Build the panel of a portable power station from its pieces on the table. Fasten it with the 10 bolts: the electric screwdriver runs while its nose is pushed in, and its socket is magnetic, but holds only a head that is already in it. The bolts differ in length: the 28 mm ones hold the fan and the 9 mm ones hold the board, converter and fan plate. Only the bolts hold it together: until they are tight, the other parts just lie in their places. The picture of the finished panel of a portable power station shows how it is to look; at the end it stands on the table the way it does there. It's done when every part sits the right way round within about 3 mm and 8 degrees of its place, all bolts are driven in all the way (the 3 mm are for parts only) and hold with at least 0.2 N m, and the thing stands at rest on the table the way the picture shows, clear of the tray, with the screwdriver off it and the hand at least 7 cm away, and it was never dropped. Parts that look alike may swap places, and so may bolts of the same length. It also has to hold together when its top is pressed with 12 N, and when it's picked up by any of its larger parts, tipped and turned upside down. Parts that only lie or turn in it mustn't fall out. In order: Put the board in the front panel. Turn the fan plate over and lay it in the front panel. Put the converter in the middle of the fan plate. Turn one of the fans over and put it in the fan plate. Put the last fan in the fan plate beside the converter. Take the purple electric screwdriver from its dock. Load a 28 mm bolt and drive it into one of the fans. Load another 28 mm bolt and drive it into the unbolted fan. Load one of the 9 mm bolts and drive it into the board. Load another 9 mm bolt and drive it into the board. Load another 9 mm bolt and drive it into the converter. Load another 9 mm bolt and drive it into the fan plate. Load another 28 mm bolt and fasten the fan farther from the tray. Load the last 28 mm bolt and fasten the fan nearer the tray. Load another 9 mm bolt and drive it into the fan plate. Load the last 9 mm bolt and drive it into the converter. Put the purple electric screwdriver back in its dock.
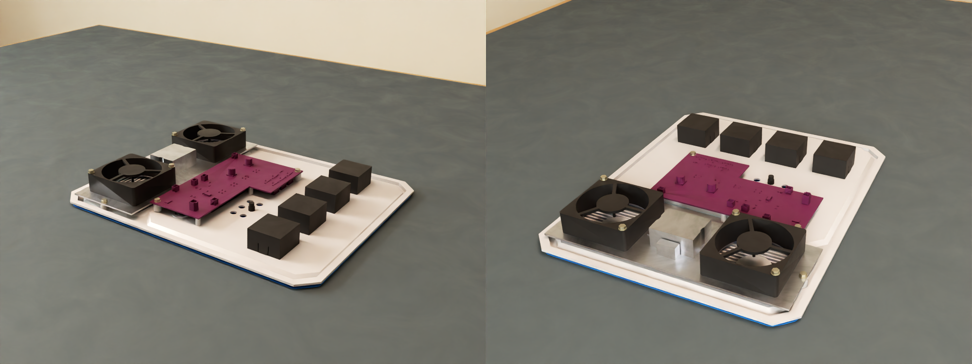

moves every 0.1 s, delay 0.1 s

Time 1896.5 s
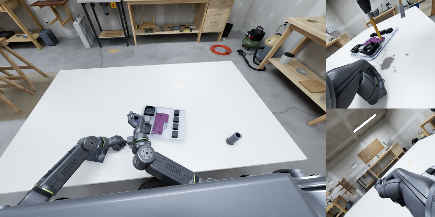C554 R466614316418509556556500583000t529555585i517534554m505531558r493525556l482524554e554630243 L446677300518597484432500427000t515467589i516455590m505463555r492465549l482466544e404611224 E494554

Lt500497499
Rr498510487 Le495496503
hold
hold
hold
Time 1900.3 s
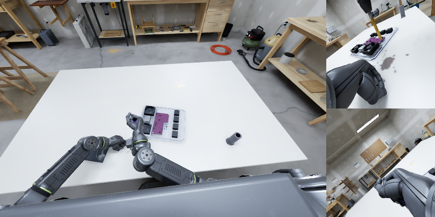C554 R464614313415508553552496585000t529555585i517534554m505531558r492525556l482524554e556630243 L446677300518597484432500427000t515467589i516455590m505463555r492465549l482466544e402610224 E494554

R480505461515483491500 L501491498i501503499
R481507459515482490500r499510487 L500491499499501499500t500497499m500500499r499499499l500499499
R482509458516482490500 L500493500499503499500
R483511459515482490500l499510486 L500495501498506498500i500504498
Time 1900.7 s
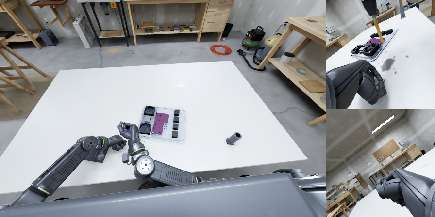C554 R457615302409509540537479590000t529555585i517534554m505531558r492525556l482524554e559630244 L446675300518597484432500427000t515466589i516455591m505463554r492465548l482466544e401609224 E494554

R485512459516482490500t500501500 L500498501498509498500t500496499
R488514459516481490500i500506493 L499498503497513497500
R490515459516481490500 L499499503496515497500
R492516459516481490500e514496517 L499499504496516497500
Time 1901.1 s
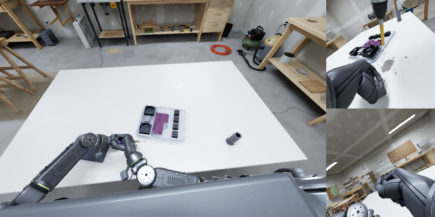C554 R452619289404514524517461590000t529555585i517534554m505531558r492525556l482524554e563629247 L446674300518596480426500433000t515466590i516455591m505463554r491464548l482465543e401609227 E494554

R493518460515481490500 L499499504497515498500
R495519460515481490500 L499501503497513498500t501497498
R497521462516482490500r500510487 L499503501498510499500
R499521463516482490500 L500505500498507499500
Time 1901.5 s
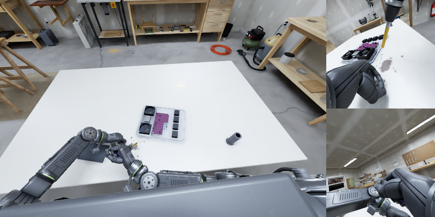C554 R449625277402521508495446584000t529555585i517534554m505531557r492525556l482524554e567628251 L445674301517595474416500445000t515466590i516455591m505463554r491464548l482465543e402610233 E494554

R501522464516482490500 L501506500
R503523466516481490500r499510487 L501506500
R505524467516481490500 L500506500500501500500
R507525470516481490500
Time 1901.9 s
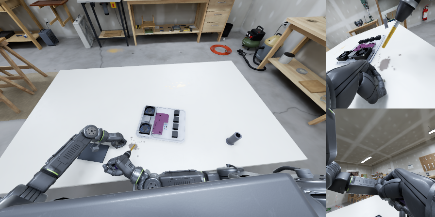C554 R449632265405530494475434571000t529555585i517534554m505531557r493525556l482524554e570627256 L445676301517594471413500451000t515466590i516455591m505463554r491464548l482465543e404611236 E494554

R508526471516482490500
R509527473516482490500
R511527475517482490500
R512526478517481490500
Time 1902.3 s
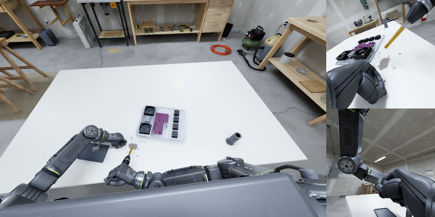C554 R451640255410541482456427553000t529555585i517534554m505531557r493525556l482524554e571625263 L444677302517594471413501451000t515466590i516456591m505463554r491464548l482465543e404611237 E494554

R514527480517481490500t500500501
R515527482516481489500
R517527484516482489500
R518526486516482490500
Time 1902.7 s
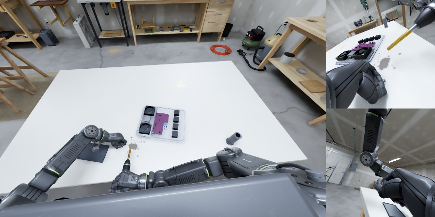C554 R455649249419553474441425530000t529555586i517534554m505531557r493525556l482524554e572621271 L444677302517594471413501451000t515466590i516456591m505463554r491464548l482465543e404611237 E494554

R518525488516482490500t500501499r498510487l500511485
R519525491517482490500
R519525493517482490500
R515528497516482490500t500501499
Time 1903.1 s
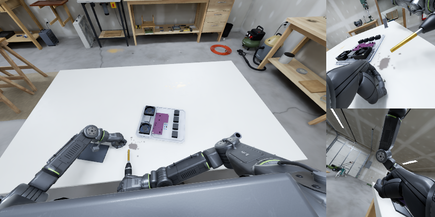C554 R460657244431565470430429506000t529555586i517534554m505531557r492525556l482524554e571617279 L444677302517594471413501451000t515466590i516456591m505463554r491464548l482465543e404611237 E494554

R507532502515483491500m499508488
R496532508511487493500
R486530513l499511486
R483524514r499510487
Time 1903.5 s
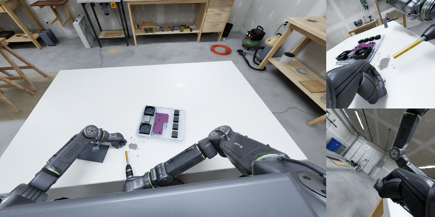C554 R463667244442576469425436483000t529555586i517534554m505531557r492525556l482524554e563611288 L444677302517594471413500451000t515466590i516456591m505463554r491464548l482465543e404611237 E494554

R486517512
R491511510502500499500e486500499
R494506508t499501499
R497503506
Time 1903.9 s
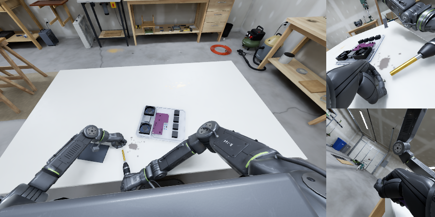C554 R459674248445577469425438479000t529555586i517534554m505531557r492525556l482524554e553609290 L445677302517594471413501451000t515466590i516456591m505463554r491464548l482465543e404611236 E494554

hold
R500500502502500500500
hold
Rt500501499 Lt499496498
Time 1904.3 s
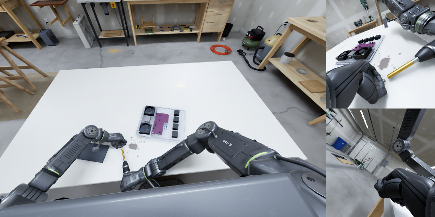C554 R458675249445578470424438479000t529555585i517534554m504531557r492525556l482524554e552609290 L444677302517594471413501451000t515466590i516456591m505463554r491464548l482465543e404611236 E494554

hold
Rl498510486
R501499499
Rm500508488
Rl499511486
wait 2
L501501499
L501502499m500499499r500500499
Rt499500500
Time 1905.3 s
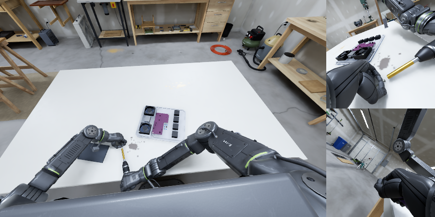C554 R458675249445578470424438479000t529555585i517534554m505531557r492525556l482524554e552610290 L444677302517594471413501451000t515466590i516455591m505463554r491464548l482465543e404611237 E494554

Rl499511485
Ri501506494
hold
Rr499510487
Rl499511485 Ll500500499
Ri500506494
Rt500501500
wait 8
Rl500511486
Rm499508489
hold
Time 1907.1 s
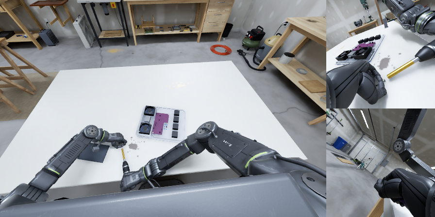C554 R458675249445578470424438479000t529555586i517534554m505531557r493525556l482524554e552610290 L445677302517594471413501451000t515466589i516456591m505462553r491464547l482465542e404611237 E494554

hold
hold
Rl499510485
Rm499508488
Rt500500499
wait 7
Rt500500501
hold
Rl499510486
Rt500501500
hold
hold
hold
Rt500501499
hold
hold
hold
hold
Rt499501499
hold
hold
hold
hold
hold
Rr498510487
hold
hold
hold
hold
Rt499500500r499510487
hold
hold
hold
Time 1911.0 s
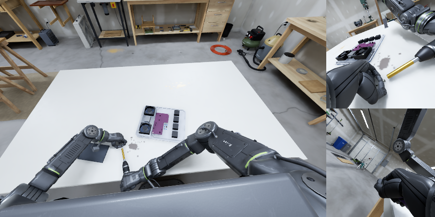C554 R458675249445578470424438479000t529555585i517534554m505531557r492525556l482524554e552610290 L445677302517594471413501451000t515466589i516456591m505462553r491464547l482465542e404611237 E494554

hold
Rm500508488
hold
hold
Rt500500499
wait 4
Rt500501500m500507487
hold
Rt501501501r499510487
hold
hold
hold
Rt499500499
Ri500506493
Rl499511485
hold
hold
hold
Rm499508488
hold
hold
R500500500 L501501499
R499502501t500501500e499503498 L501500499
R498504502l500511485 L501499499
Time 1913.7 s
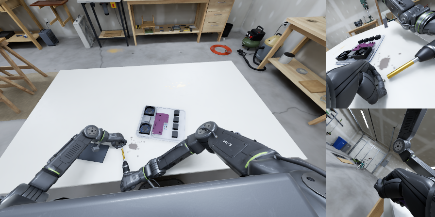C554 R458675250445578470424438479000t529555585i517534554m505531557r493525556l482524554e552610290 L445677302517594471413501451000t515466589i516456591m505462553r491464547l482465542e404611237 E494554

R498504504
R498503504l499511485e498503497
R499502504i500506494
R499501503r499510488
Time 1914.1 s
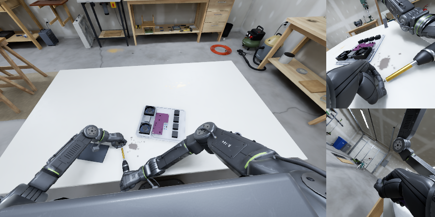C554 R457676250445578470424438478000t529555586i517534554m505531557r493525556l482524554e551610289 L445677301517594471413500451000t515466590i516455591m505462553r491464547l482465542e404611236 E494554

R500501503t499501499e501503497
R499500503
R499500504
R499500504
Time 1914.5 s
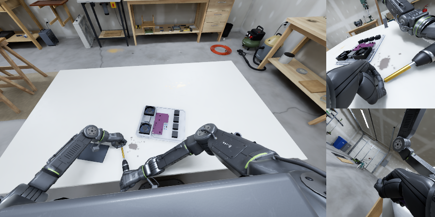C554 R456677252445578471424438478000t529555585i517534554m504531557r493525556l482524554e552611288 L445677302517594471413500451000t514466590i516455591m505462553r491464547l482465542e404611236 E494554

R499500504l499511486
R499500504 L501500498
R499499505
R499499505
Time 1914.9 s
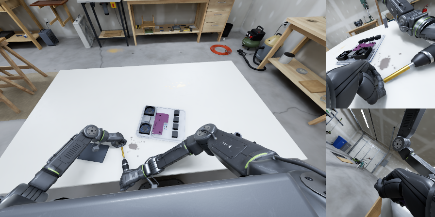C554 R456677252445578471424438478000t529555585i517534554m504531557r493525556l482524554e552611288 L444677302517594471413500451000t514466590i516455591m505462553r491464547l482465542e404611237 E494554

R499499506 Lt502496498
R499499505 Lt502496499
hold
R499499503 Lt501497499
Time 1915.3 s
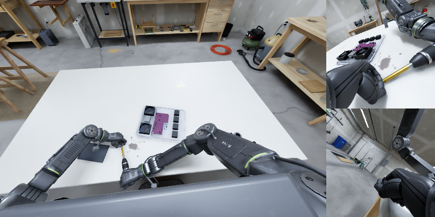C554 R455677253444578471424438478000t529555585i517534554m505531557r493525556l482524554e551611288 L444676302517594471413501451000t514466589i516455591m505462553r491464547l482465542e404611237 E494554

R499498502 Lt501497499
Lm500500501r500500501l500500501
R500497501500499500500r499510487
R501497502
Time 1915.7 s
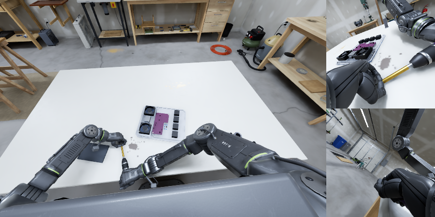C554 R455677254444578472424438479000t529555585i517534554m505531557r493525556l482524554e551611288 L444676302517594472413501451000t514466590i516455591m505462553r491464547l481465543e404611237 E494554

R502498502 Lt502497499i501505497
Rt499500500
R501501502m500508488
R500500501 Lt502498499
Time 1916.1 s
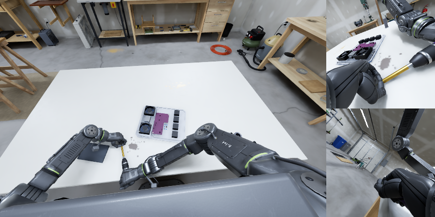C554 R455677254444578471424438479000t529555585i517534554m505531557r493525556l482524554e551611289 L444676302517594471413501451000t514466590i516455591m505462554r491464548l481465543e404611237 E494554

R500500499 Lm500501501
R501499497 Li501504498r500500501l501501501
R502499497r498510487 Lt502497499
R503498497t501500500 Li501505498
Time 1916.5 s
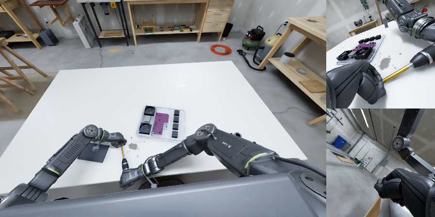C554 R455677253444578472424438478000t529555586i517534554m505531557r493525556l482524554e551611288 L444676302517594471413500451000t514466589i516455591m506463554r491464548l482465544e404611237 E494554

Lr500500499
Ll500499499
Lm500499499
Rt499500500
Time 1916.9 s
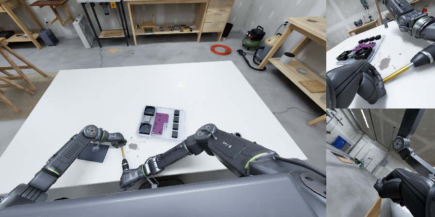C554 R456677252444578471424438478000t530555586i517534554m505531557r492525556l482524554e552611288 L445676302517594471413501451000t514466590i516455591m506463554r491464548l482465543e404611236 E494554

Ri500506493
Rt499501500
Rr499510487
Rl498510485
hold
Rt500501499
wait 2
Rl499511486 Lt501498500i500503499
R501499498 Lt500499500i500501500
Lt500501500i500499500
R502499497 Lt500502500i500498500
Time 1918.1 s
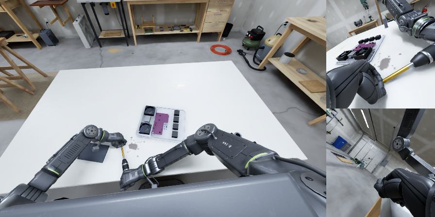C554 R456677252444578471425438478000t529555586i517534554m505531557r493525556l482524554e552611288 L445676302517594471413501451000t514466590i516455591m506462553r491464548l482465543e404611236 E494554

R503498496 Lt500503500i500497500
R503497494
R503496493
R503495493l499511485
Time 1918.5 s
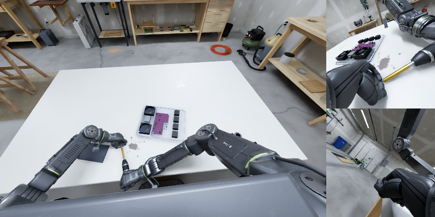C554 R456677251445578471425438478000t529555586i517534554m505531557r493525556l482524554e552611288 L445677301517594471413500451000t514468589i516452591m506462553r491464548l482465543e404611236 E494554

R503495494500500500500
hold
R502497498t499500499
hold
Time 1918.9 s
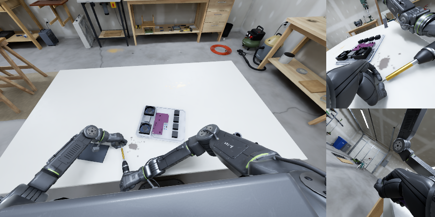C554 R457676250445578470424438478000t529555586i517534554m505531557r493525556l482524554e554611288 L445677301517594471413500451000t514469590i516452591m506462553r491464548l482465543e404611236 E494554

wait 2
Rm499508488
Rt500501500
Li500499500m500501503r500501502l500501502
Rl500511485 Lt501501500m500500505r500502503l500502503
Lt500501501m500500505r500501505l501502503
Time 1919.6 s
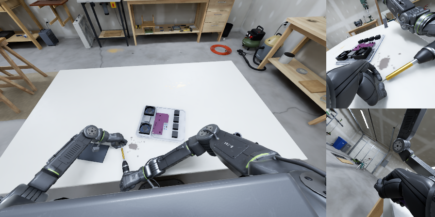C554 R457675250445578470424438479000t529555585i517534554m504531557r493525556l482524554e554611288 L445677301517594471413500451000t514469590i516451591m506463555r492465549l482466544e404611236 E494554

Lm500500505l501502503
Lt500501501m500501504r500500503
Li499500500
Lr500500502l500500501
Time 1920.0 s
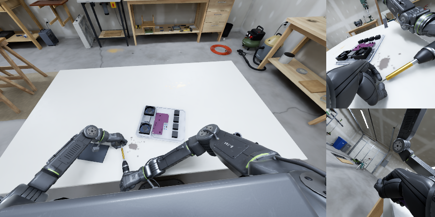C554 R457675250445578470425438479000t529555585i517534554m504531557r493525556l483524554e554611288 L445677301517594471413500451000t514470590i516451591m506463561r492466553l482468548e404611236 E494554

Rl499511486
Lt500501501
Lt500502501l500500501
hold
Rm500508488 Ll500499501
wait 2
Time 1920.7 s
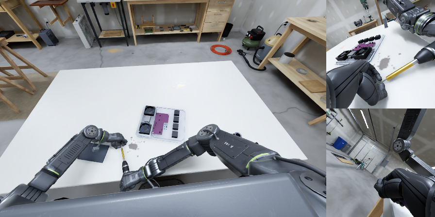C554 R457675250445578470425438479000t529555585i517534554m505531557r493525556l483524554e554611288 L445677301517594471413500451000t515470590i515451591m506464562r492466555l482467549e404611236 E494554

hold
Rl498510486
Lt500502501
hold
hold
Rt500501500
hold
Rl499511485
hold
hold
hold
Rl499511485
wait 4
Lt499502501
Rt499500499
hold
